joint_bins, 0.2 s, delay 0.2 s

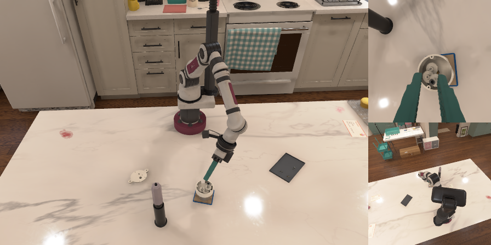R joints -19 38 95 -49 61 -37, 448 48 123, 16 -40 -90, -86 40 -33, 22. Camera 1133 -48 964, -77 1 -64, 3 100 -2

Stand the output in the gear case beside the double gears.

141 130 119 159 132 131 70
